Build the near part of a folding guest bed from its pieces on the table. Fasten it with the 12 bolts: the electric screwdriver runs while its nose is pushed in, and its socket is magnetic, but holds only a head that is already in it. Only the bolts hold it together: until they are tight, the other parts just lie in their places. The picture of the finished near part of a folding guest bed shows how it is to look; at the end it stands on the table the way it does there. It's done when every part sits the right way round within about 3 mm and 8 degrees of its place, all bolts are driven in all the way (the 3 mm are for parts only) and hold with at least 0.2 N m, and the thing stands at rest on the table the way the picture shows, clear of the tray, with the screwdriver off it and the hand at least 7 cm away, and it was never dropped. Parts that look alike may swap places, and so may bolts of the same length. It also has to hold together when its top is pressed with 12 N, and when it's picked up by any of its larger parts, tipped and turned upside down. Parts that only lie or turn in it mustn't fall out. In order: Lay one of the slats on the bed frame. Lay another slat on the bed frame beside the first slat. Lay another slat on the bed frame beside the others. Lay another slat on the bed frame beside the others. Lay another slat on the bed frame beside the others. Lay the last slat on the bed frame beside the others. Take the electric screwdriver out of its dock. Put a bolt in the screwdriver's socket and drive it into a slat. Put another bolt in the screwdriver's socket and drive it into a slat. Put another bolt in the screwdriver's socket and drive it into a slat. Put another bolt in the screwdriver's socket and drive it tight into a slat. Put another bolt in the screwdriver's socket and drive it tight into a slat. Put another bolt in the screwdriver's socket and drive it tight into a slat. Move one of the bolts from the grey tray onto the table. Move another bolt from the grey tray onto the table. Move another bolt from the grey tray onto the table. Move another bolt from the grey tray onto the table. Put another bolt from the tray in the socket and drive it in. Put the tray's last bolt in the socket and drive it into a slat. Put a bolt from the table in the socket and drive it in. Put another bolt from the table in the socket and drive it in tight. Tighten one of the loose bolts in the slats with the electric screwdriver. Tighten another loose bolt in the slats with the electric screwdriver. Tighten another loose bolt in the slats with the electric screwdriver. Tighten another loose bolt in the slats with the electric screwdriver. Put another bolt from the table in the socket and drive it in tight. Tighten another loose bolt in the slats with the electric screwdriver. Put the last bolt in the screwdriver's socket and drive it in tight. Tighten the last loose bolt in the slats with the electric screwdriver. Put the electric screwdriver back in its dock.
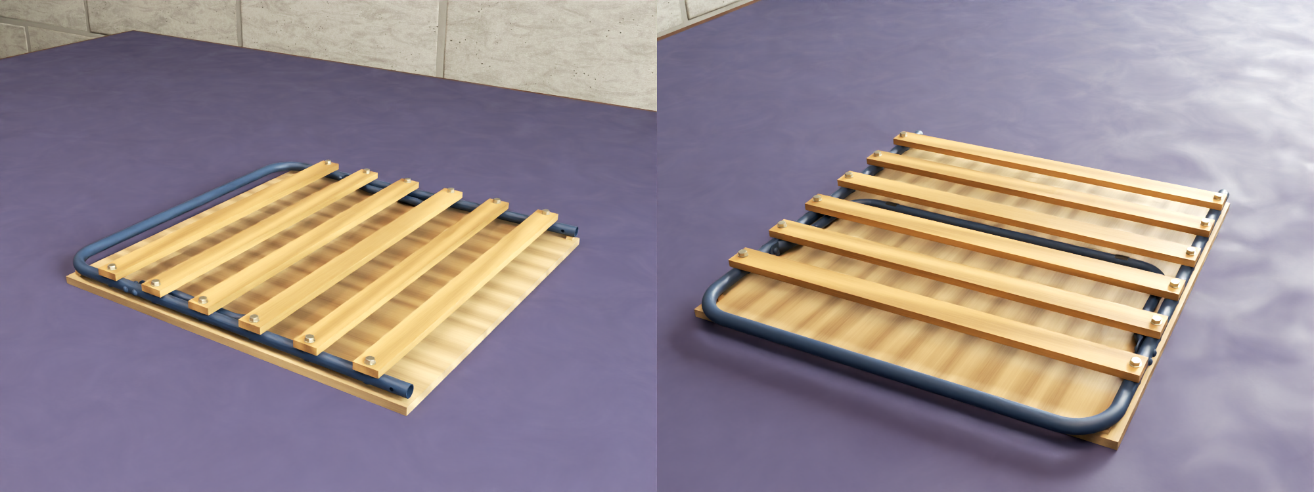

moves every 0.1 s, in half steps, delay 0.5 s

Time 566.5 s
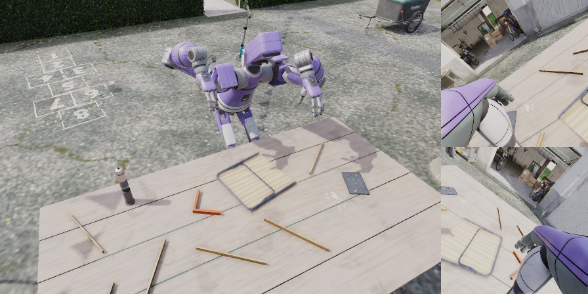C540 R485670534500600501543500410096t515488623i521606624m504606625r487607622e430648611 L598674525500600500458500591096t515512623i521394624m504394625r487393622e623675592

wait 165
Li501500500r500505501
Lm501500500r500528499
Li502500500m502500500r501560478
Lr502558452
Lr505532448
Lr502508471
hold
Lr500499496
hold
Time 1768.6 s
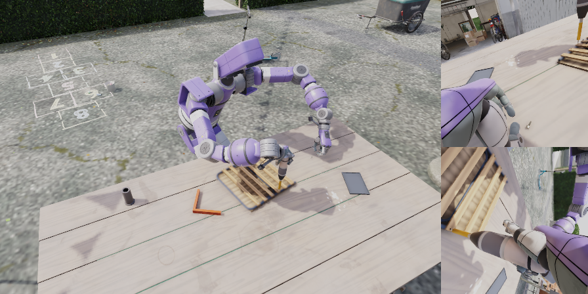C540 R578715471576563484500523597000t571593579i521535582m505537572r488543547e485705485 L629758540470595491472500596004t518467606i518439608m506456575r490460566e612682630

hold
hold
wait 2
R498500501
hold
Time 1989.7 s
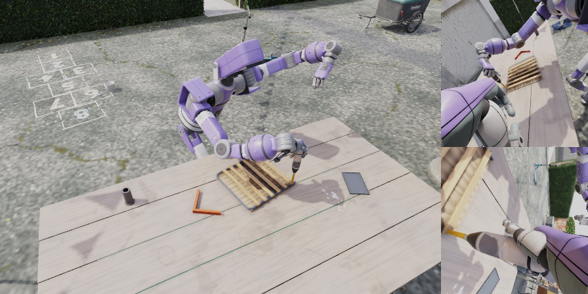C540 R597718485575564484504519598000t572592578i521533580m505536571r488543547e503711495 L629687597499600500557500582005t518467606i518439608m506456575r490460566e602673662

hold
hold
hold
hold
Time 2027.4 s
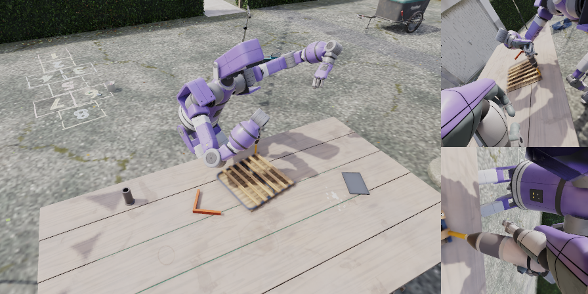C540 R553718550564564543433519572000t572592578i521533580m504536570r488543547e489727497 L629687597500600500557500582005t518467606i518439608m506456575r490460566e602672662

hold
hold
R500502500
R500504500
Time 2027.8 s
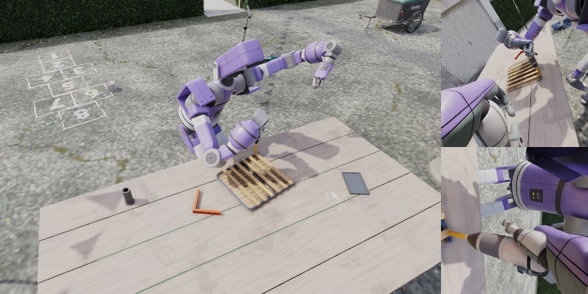C540 R553718550564564543433519572000t572592578i521533580m505536571r488543547e489727497 L629687597499600500557500582005t518467606i518439608m506456575r490460566e602673662

R500506500
R500506500
R500508500
R500508500
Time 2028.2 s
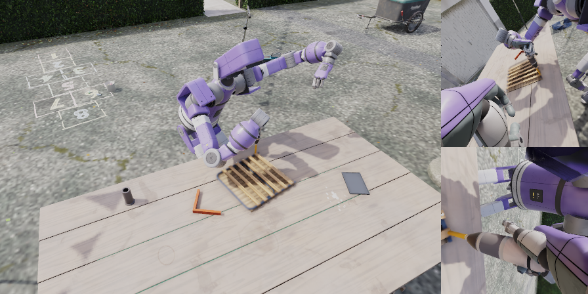C540 R553718550564564543433519572000t572592578i521533580m505536571r488543547e489727497 L629687597499600500557500582005t518467606i518439608m506456575r490460566e602672662

hold
hold
hold
hold
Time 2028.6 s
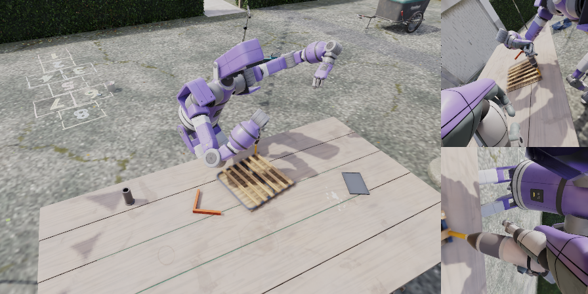C540 R553719550564564542433519572000t572592578i521533580m504536570r488543547e489727497 L629687597500600500557500582005t518467606i518439608m506456575r490460566e602672662

hold
hold
hold
hold
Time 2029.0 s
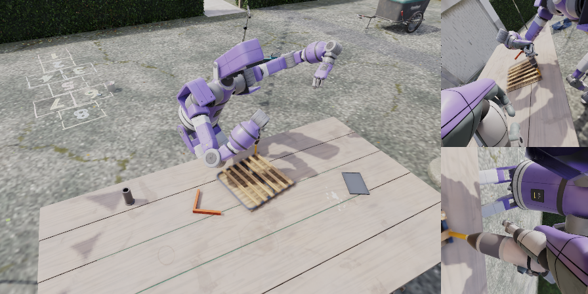C540 R553719550564565542433519572000t572592578i521533580m504536570r488543547e489728497 L629687597500600500557500582005t518467606i518439608m506456575r490460566e602673662

hold
hold
R500506500
R499508498
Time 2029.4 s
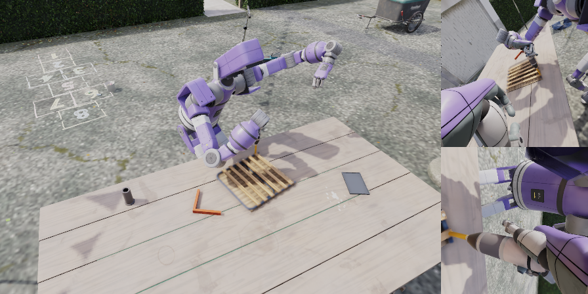C540 R553719550564565542433519572000t572592578i521533580m504536570r488543547e489728497 L629687597500600500557500582005t518467606i518439608m506456575r490460566e602673662

hold
hold
hold
hold
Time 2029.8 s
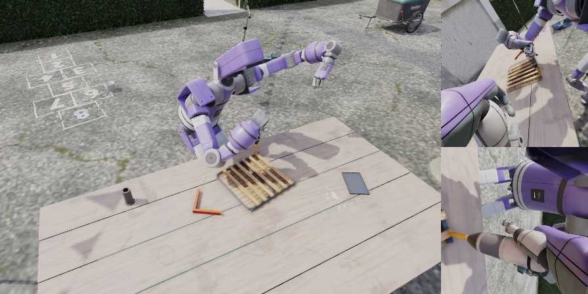C540 R553719550564565542433519572000t572592578i521533580m504536570r488543547e489728497 L629687597500600500557500582005t518467606i518439608m506456575r490460566e602673662

R500506500
hold
hold
hold
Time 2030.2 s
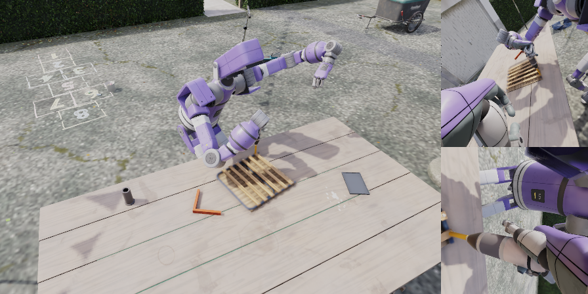C540 R553720550564565542433519572000t572592578i521533580m504536570r488543547e488728497 L629687597500600500557500582005t518467606i518439608m506456575r490460566e602672662

hold
R502504499
hold
hold
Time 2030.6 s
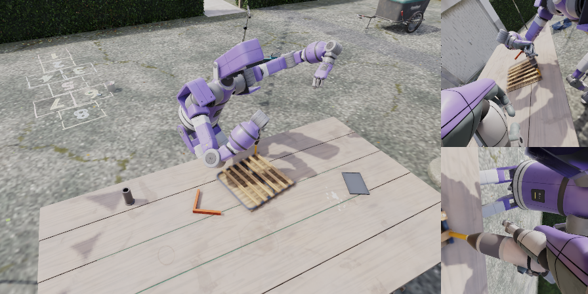C540 R553720550564565542433519572000t572592578i521533580m504536570r488543547e488728497 L629687597500600500557500582005t518467606i518439608m506456575r490460566e602672662

hold
hold
R500502500
R500498500
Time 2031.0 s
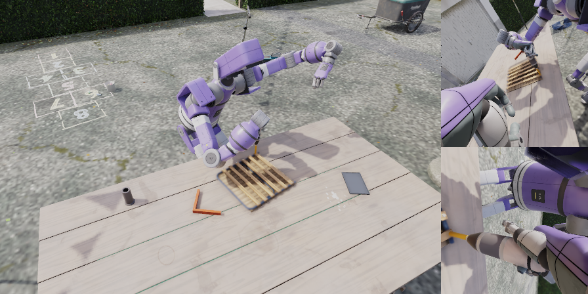C540 R553720550563565542433518572000t572592578i521533580m504536570r488543547e489728497 L629687597500600500557500582005t518467606i518439608m506456575r490460566e602672662

R505496491506500504500
R512498479515500508500
R520502464524500513500
R525504455529500515500
R529508453531500518500e504500500
R527512454531500518500e504490494
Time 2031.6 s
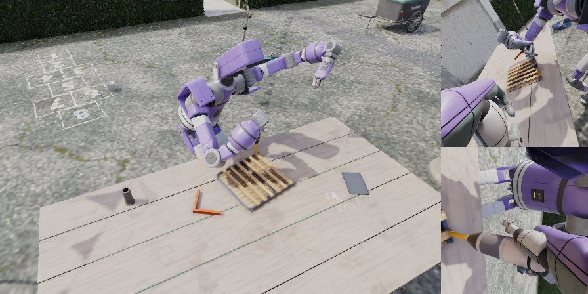C540 R554719550563565543433517572000t572592578i521533580m504536570r488543547e489728497 L629687597500600500557500582005t518467606i518439608m506456575r490460566e602673662

R522510458527500516500
R516506468521500512500
R509494487509502505500e505492497
R498476505495502498500
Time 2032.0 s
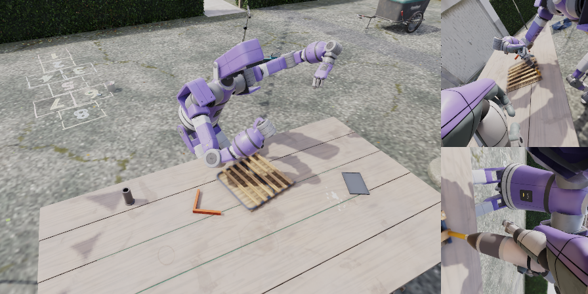C540 R558720542556561556432494573000t572592578i521533580m504536570r488543547e490728498 L629687597500600500557500582005t518467606i518439608m506456575r490460566e602673662

R484460527478500491500
R473452546465500483500
R469456555461500479500
R469466555463500478500
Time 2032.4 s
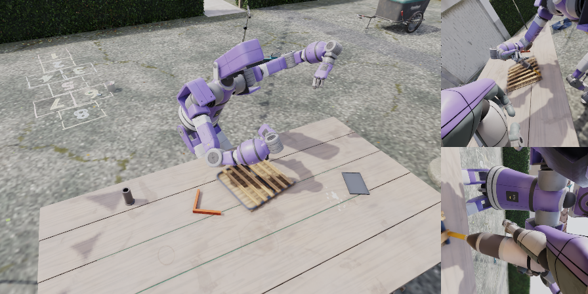C540 R562721536551556565433477571000t572592578i521533580m504536570r488543547e491727498 L629687597500600500557500582005t518467606i518439608m506456575r490460566e602673662

R474478543470500483500
R481488529480498492500
R490494516489498496500
hold
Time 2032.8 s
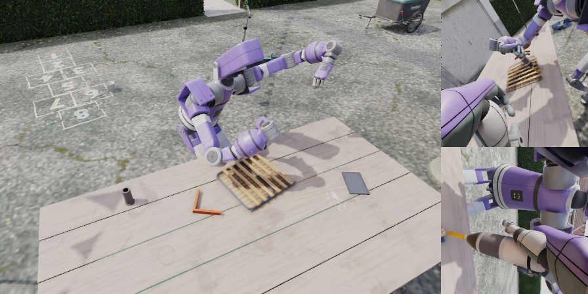C540 R557713544558562553433501574000t572592578i521533580m504536570r488543547e491722494 L629687597499600500557501582005t518467606i518439608m506456575r490460566e602672662

hold
hold
hold
hold
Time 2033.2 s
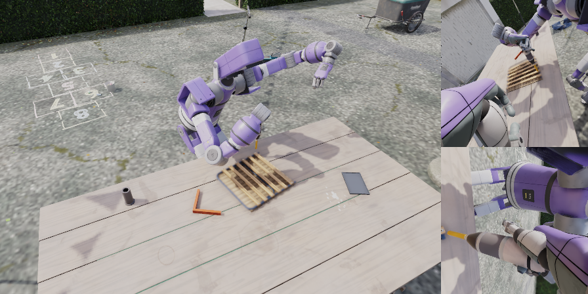C540 R554710550564564542433519572000t572592578i521533580m504536571r488543547e492719493 L629687597499600500557500582005t518467606i518439608m506456575r490460566e602672662

hold
hold
hold
hold
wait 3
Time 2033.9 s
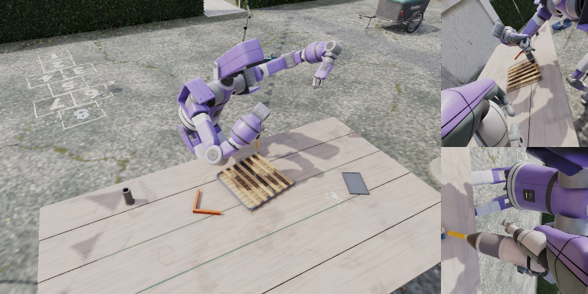C540 R554710550564564543433519572000t572592578i521533580m504536571r488543547e492719493 L629687597499600500557500582005t518467606i518439608m506456575r490460566e602672662

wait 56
R498492487500504500500
R498480468500508500500
R498472445499514503500
R498466430499516503500e471470476
R498462421498518501500
R499460419498520501500
R499458414498522501500
R499458414498522501500
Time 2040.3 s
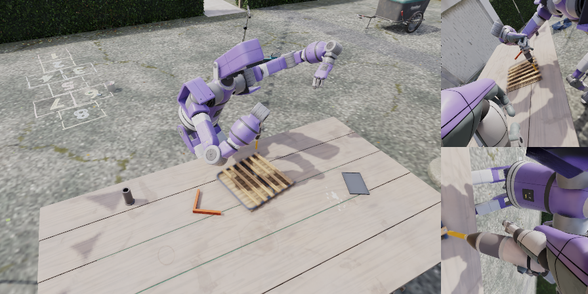C540 R554706544566564539437518576000t572592578i521533580m504536571r488543547e489717491 L629687597499600500557501582005t518467606i518439608m506456575r490460566e602672662

R497458415500522500500
R499458414500522500500
R500458416498520501500e474452479
R500460416498522501500e470446479
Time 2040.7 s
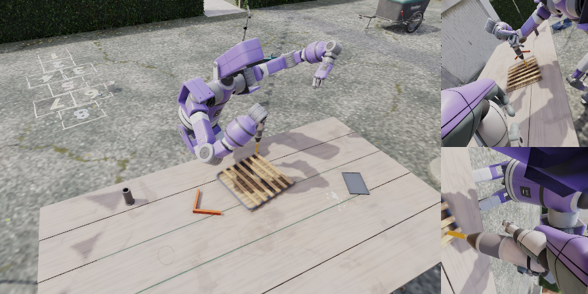C540 R553698526571564529449518584000t572592578i521533580m504536571r488543547e483711486 L629687597499600500557500582005t518467606i518439608m506456575r490460566e602672662

R498458412498522501500
R497456415498522501500
R499458414498522501500e495454494
R499460414499522503500e488446493
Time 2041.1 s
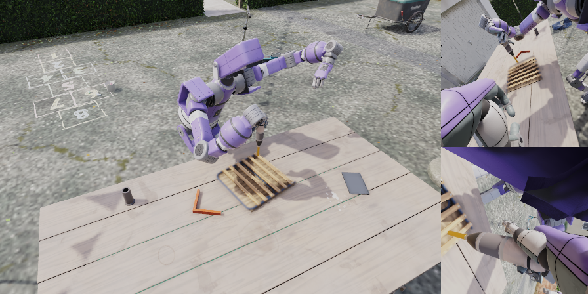C540 R553690507575564519462518591000t572592578i521533580m504536571r488543547e479703483 L629687597500600500557500582005t518467606i518439608m506456575r490460566e602672662

R501460418499522503500
R502460420498522501500
R504462429498518501500
R502470444498514501500
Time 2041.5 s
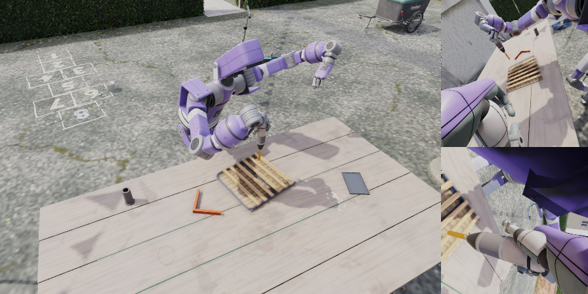C540 R553681488577564507476518595000t572592578i521533580m504536571r488543547e476693481 L629687597500600500557500582005t518467606i518439608m506456575r490460566e602672662

R500478462498512501500
hold
R502496499
R501498502
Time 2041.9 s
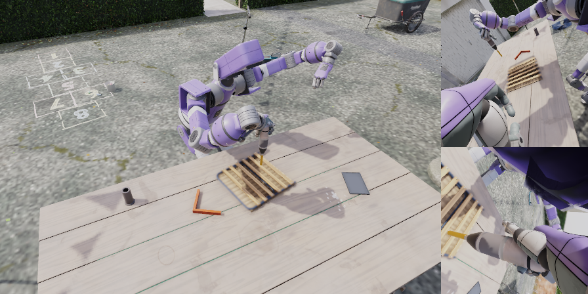C540 R553674471577564496490518598000t572592578i521533580m504536571r488543547e477683480 L629687597500600500557500582005t518467606i518439608m506456575r490460566e602673661

hold
B500500499
B498496492
B494489479
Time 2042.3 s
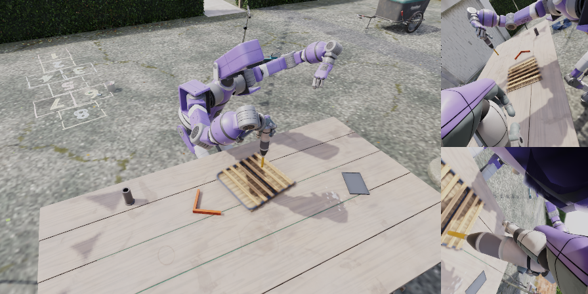C540 R553671466576564492495518598000t572592578i521533580m504536571r488543547e478680480 L629687597500600500557500582005t518467606i518439608m506456575r490460566e602673661

B489481463
B484475450
B482471443
B480469439
B481469439
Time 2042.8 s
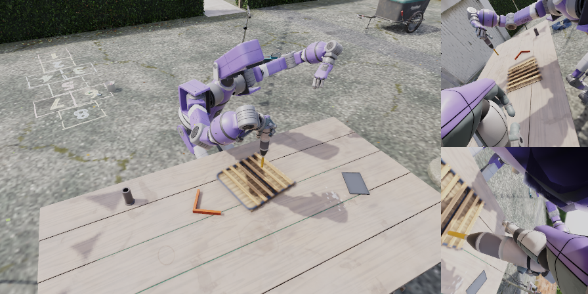C540 R551671465576564491496519598000t572592578i521533580m504536571r488543547e473680480 L629688595499600500558501581005t518467606i518439608m506456575r490460566e601673658

B483471443
B486476453
R503498501501500502500 B489483465
R505498502 B494491480
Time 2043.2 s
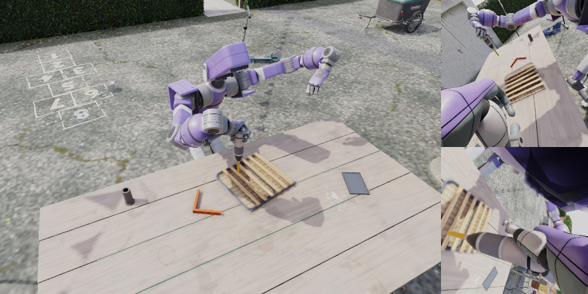C540 R516671454574564479511519598000t572592578i521533580m504536571r488543547e439680481 L612687571499600500570501572005t518467606i518439608m506456575r490460566e595673636

B498496490
B499494490
B498487479
B496479465
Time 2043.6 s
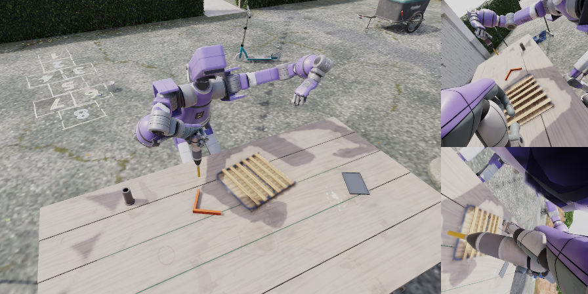C540 R478671448570564468526518595000t572592578i521533580m504536571r488543547e410680486 L591687548500600500580500560005t518467606i518439608m506456575r490460566e586673617

B495473455
B493469448
B493467445
B493467444
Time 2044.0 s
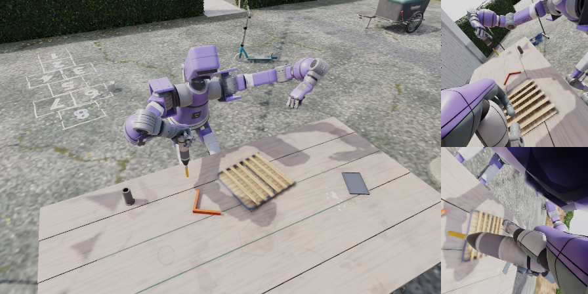C540 R470671447568564465530518594000t572592578i521533580m504536571r488543547e402680488 L587688543499600500582501557005t518467606i518439608m506456575r490460566e583673611

B493468446
B494472453
B496478462
B497485473
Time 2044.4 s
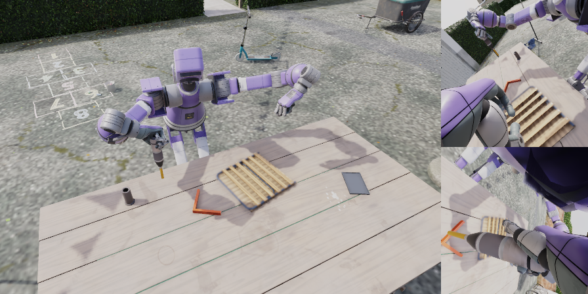C540 R436671444563564456543518589000t572592578i521533580m504536571r488543547e373680494 L565687523499600500589500545005t518467606i518439608m506456575r490460566e570673590

B498492486
hold
hold
hold
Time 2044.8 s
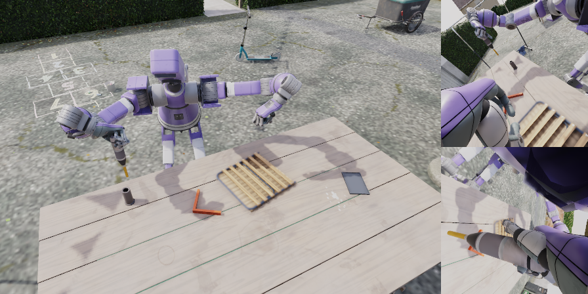C540 R399671447556564447556518581000t572592578i521533580m504536571r488543547e347680504 L539687505500600500595500531005t518467606i518439608m506456575r490460566e555673571

hold
hold
hold
hold
